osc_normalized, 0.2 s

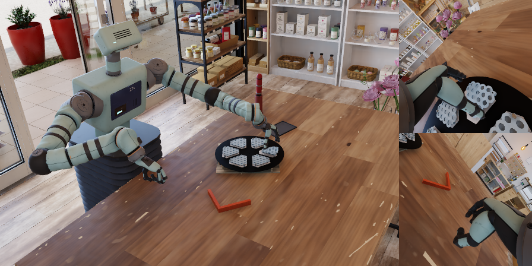R 504 -260 147, 0 0 -100, 98 18 0, 18, tips 14 18 91, 14 60 92, 5 36 62. L 672 313 72, 13 -7 -99, -15 -99 5, 80, tips 13 7 104, 17 -85 105, 4 -85 105. Base. Camera 1402 -1101 1007, -55 68 -48, 80 59 -7

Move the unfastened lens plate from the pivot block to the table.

[0.000, 0.000, 0.000, 0.000, 0.000, 0.000, 0.55, 0.000, 0.000, 0.000, 0.000, 0.000, 0.000, 0.000, 0.000, 0.000, 0.002, 0.002, -0.025, 0.000, 0.000, 0.000, -0.98, 0.000, 0.000, 0.000, 0.000, 0.000, 0.000, 0.000, 0.000, 0.000, 0.000, 0.000, 0.000]
